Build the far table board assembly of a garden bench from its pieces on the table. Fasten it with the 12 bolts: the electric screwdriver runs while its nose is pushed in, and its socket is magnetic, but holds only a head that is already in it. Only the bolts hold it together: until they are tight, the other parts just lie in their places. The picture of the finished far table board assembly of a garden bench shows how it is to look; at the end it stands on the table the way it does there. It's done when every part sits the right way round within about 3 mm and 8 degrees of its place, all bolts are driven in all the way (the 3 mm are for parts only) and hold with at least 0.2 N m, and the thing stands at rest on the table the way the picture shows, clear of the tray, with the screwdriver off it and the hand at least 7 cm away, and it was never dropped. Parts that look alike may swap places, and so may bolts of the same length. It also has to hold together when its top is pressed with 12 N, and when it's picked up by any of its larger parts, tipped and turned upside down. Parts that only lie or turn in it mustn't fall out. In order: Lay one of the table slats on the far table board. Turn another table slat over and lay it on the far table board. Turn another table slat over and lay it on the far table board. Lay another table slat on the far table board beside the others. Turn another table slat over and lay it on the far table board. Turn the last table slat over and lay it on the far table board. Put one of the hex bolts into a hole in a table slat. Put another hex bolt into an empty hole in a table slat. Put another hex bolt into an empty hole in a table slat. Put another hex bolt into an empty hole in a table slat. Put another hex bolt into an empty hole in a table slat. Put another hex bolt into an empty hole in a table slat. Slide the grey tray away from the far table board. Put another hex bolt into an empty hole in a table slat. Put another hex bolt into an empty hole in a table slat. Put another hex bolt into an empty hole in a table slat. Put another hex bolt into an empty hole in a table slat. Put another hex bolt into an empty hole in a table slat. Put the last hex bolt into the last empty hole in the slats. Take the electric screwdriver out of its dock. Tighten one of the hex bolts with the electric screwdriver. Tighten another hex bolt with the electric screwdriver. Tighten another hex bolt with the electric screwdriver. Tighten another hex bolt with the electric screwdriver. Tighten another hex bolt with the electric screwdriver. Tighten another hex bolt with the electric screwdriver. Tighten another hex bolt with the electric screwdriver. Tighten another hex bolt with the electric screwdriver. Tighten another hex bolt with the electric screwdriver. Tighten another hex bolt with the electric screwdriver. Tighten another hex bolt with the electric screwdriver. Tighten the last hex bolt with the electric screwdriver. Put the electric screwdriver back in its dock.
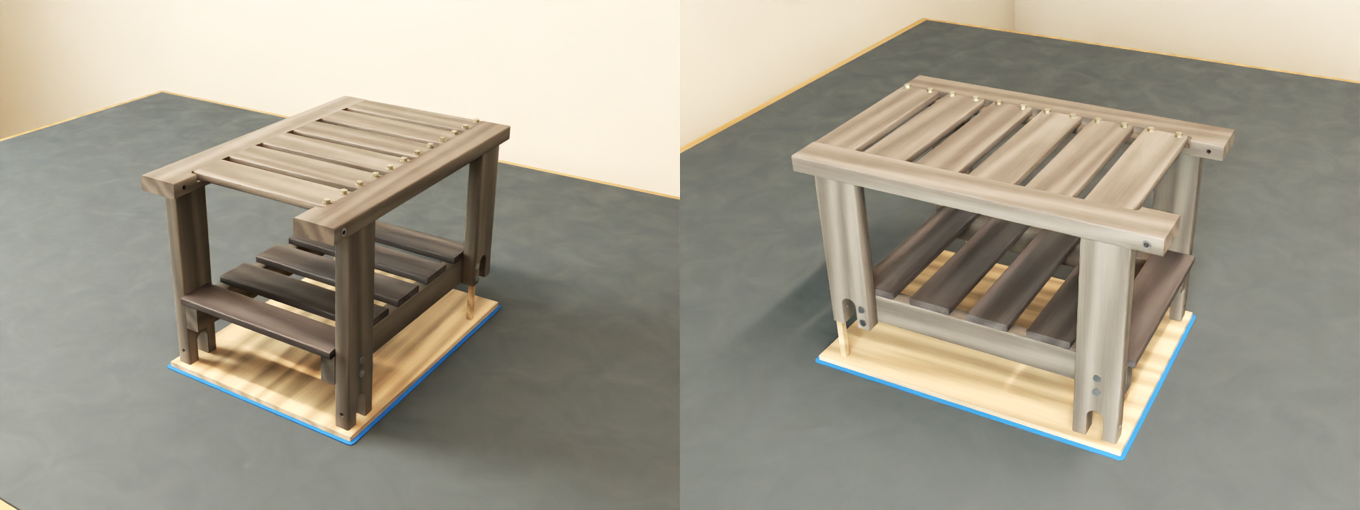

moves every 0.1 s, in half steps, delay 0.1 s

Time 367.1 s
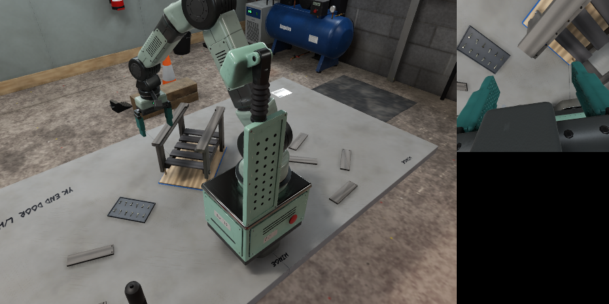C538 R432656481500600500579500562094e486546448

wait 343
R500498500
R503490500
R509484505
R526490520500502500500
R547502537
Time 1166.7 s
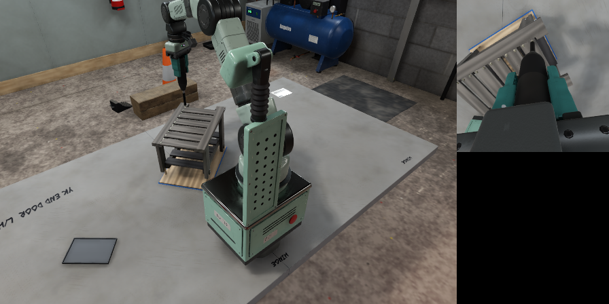C538 R449633547500600500553500585037e491560479

R502504499
hold
R499502498
hold
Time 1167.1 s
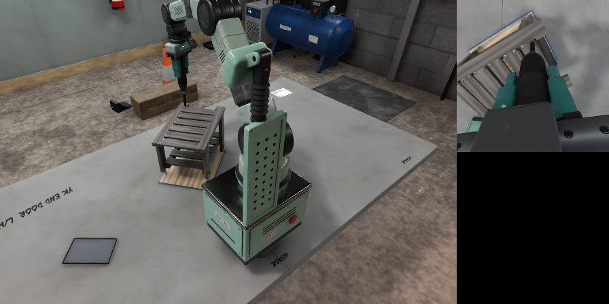C538 R449634547500600500553500585037e491560479

R497504500
hold
R498506501
hold
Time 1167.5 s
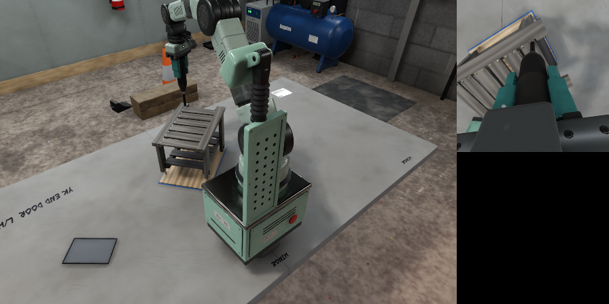C538 R449634547500600500553500585037e490560479

R500506500
R500506500
R500508500
hold
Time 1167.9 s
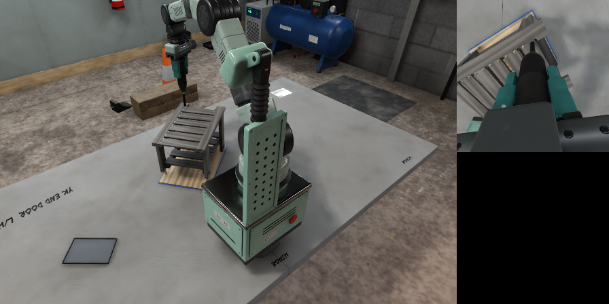C538 R449634547500600499553500585037e490560479

hold
hold
hold
hold
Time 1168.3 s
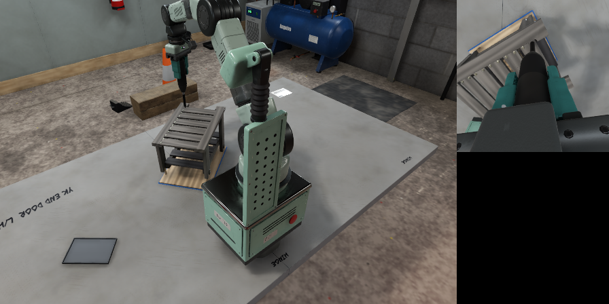C538 R449635547500600500553500585037e490560479

hold
hold
hold
hold
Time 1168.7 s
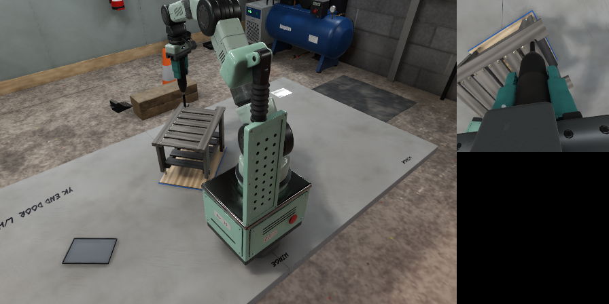C538 R449635547500600500553500585037e490560479

hold
R500504500
R500506500
R500508500
R500508500
R500508500
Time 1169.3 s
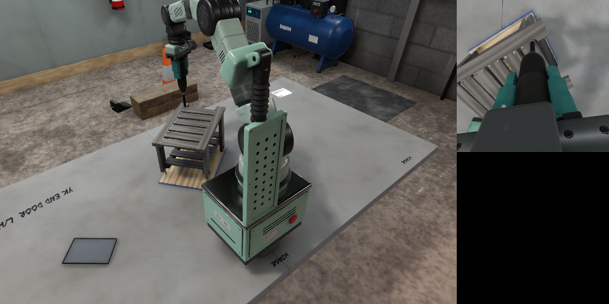C538 R449635547500600500553500585037e490561479

R500508500
R500508500
R500508500
hold
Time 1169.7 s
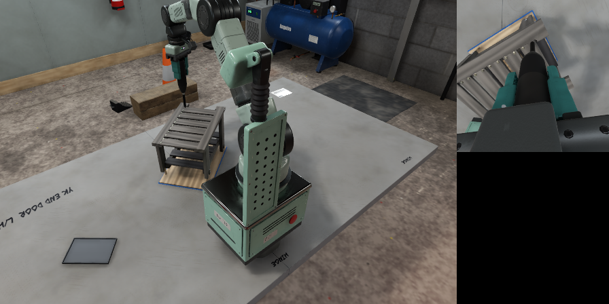C538 R449635547500600500553500585037e490561479

R500508500
hold
hold
hold
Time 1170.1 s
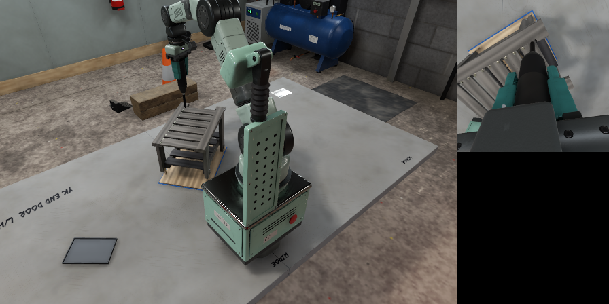C538 R449636547500600500553500585037e490561479

R500508500
hold
hold
hold
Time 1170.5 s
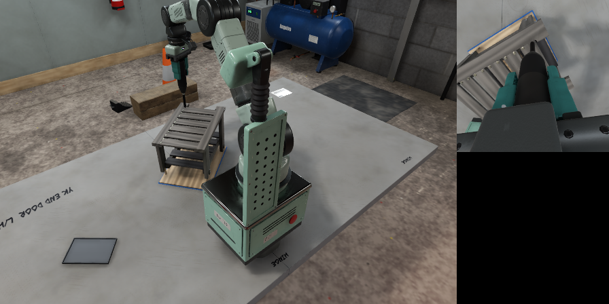C538 R449636547500600500553500585037e490561479

R500508500
hold
hold
hold
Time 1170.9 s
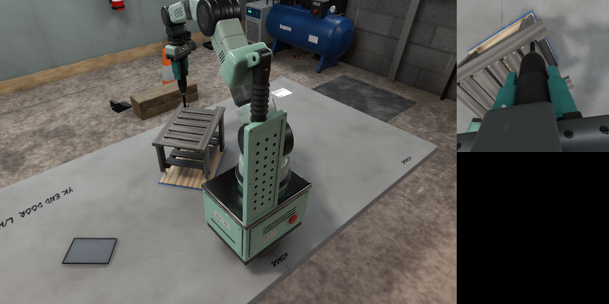C538 R449636547500600500553500585037e490561479

hold
R500508500
hold
hold
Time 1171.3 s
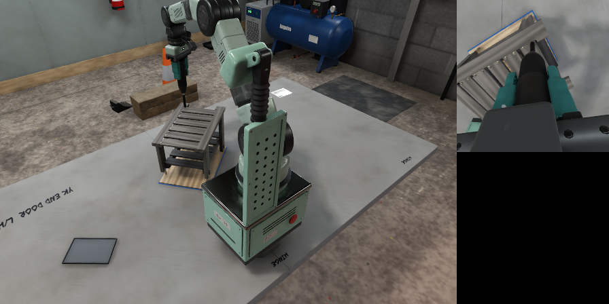C538 R449636547500600500553500585037e490561479

hold
hold
R500508500
hold
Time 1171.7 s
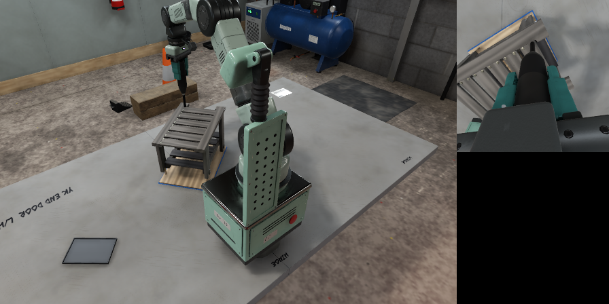C538 R449636547500600500553500585037e490561480

hold
hold
hold
R500508500
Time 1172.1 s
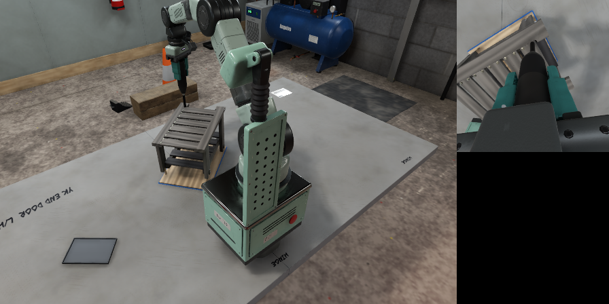C538 R449636547500600500553500585037e490561480

hold
hold
hold
R500508500
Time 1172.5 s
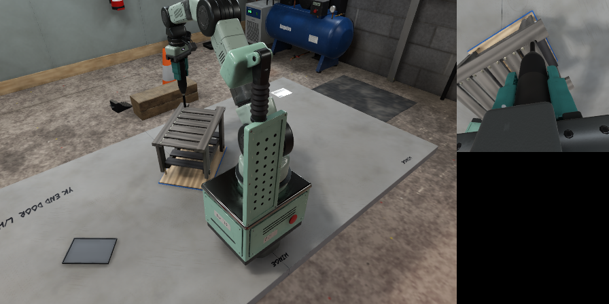C538 R449636547500600500553500585037e490561480

hold
hold
hold
hold
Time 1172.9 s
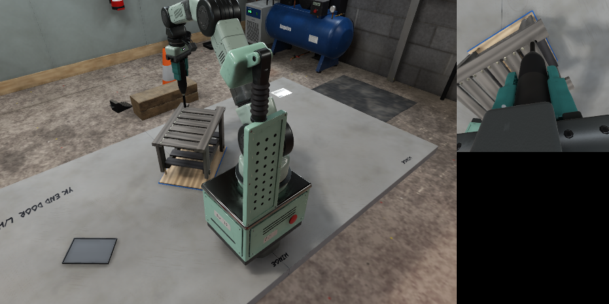C538 R449637547500600500553500585037e490561480

R500508500
hold
hold
hold
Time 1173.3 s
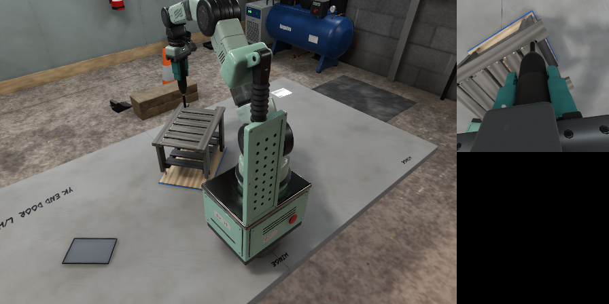C538 R449637547500600500553500585037e490561480

R500508500
hold
hold
hold
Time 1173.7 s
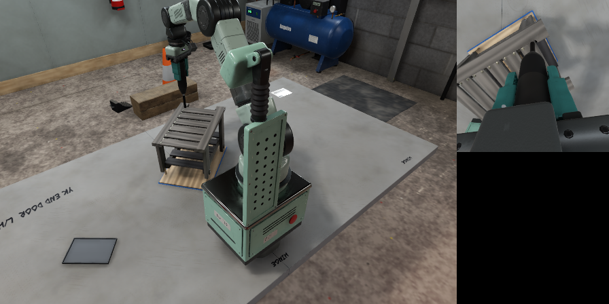C538 R449637547500600500553500585037e490561480

hold
hold
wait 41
R500502500
R500488500
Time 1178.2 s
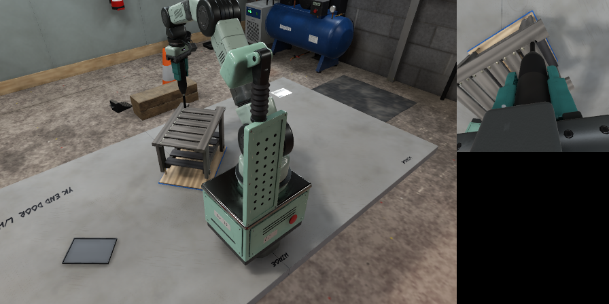C538 R449637547500600500553500585037e490561480

R500468500
R499450496
R492434483
R481448459
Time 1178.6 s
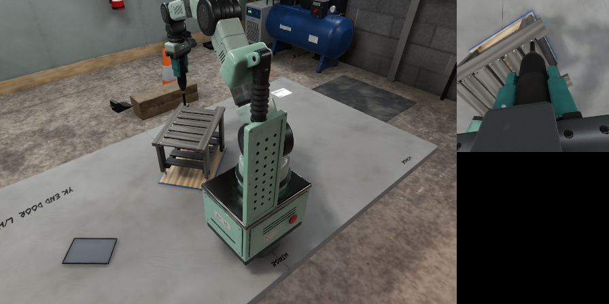C538 R449631547500600500553500585037e491560479

R471462434
R467480412500498500500
R466492400
R466500397500498500500
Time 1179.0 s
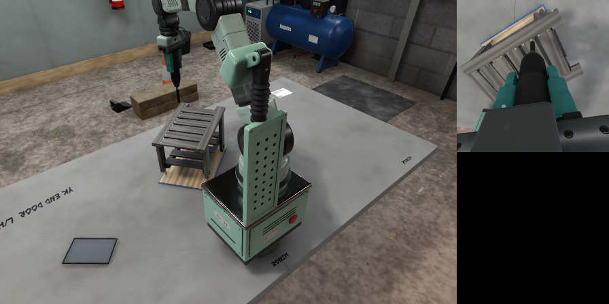C538 R443624534500600500553500585037e491553470

R466500395500498500500
R466498395500496500500
R467498392
R467502392
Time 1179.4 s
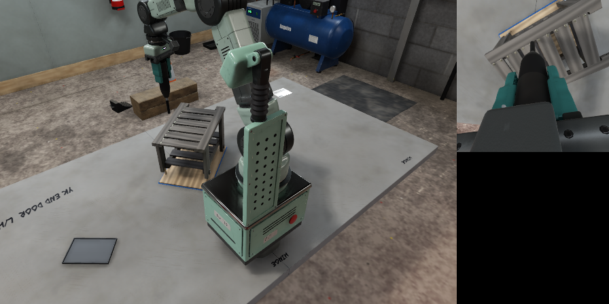C538 R437624513500600501551499586037e493546457

R470504392498498501500
R474506388498496501500
R477508389500496500500
R479510395499496498500
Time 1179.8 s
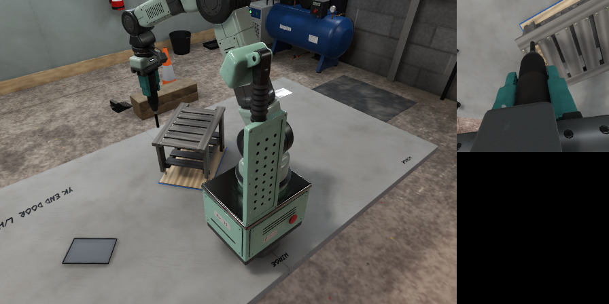C538 R430625489500600500550500587037e495542446

R476512394
R479514395500496500500
R484516394
R486514390500496500500
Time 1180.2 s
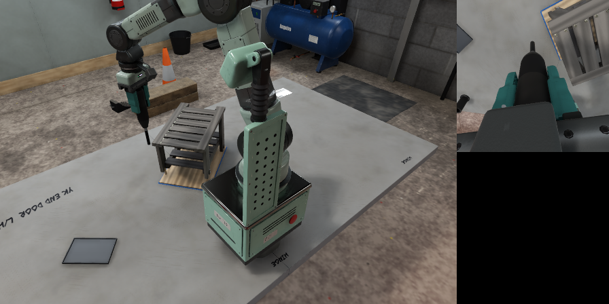C538 R426628468500600500547499588037e496540439

R486514390
R486516387498496501500
R488516390
R491520391500496500500
